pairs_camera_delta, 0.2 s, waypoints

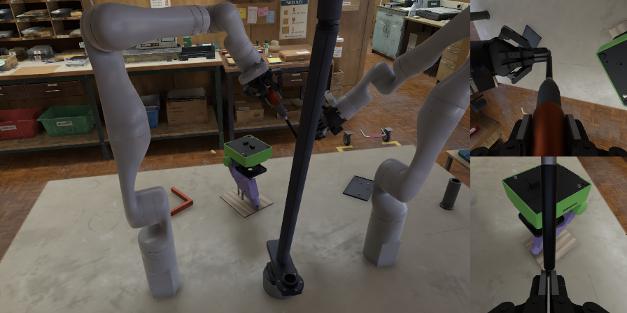R 242 -63 1179, -72 59 37, 4 -50 87, 2. L 119 -197 1101, 52 54 66, -85 44 30, 34. Camera 813, -3 -87 -50

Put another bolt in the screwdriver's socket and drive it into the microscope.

R: position x=-1 y=-1 z=+0 rotation rx=+0.0 ry=-0.2 rz=+0.2 grip=-2 | L: position x=+0 y=+1 z=+0 rotation rx=+0.1 ry=+0.0 rz=-0.1 grip=-34
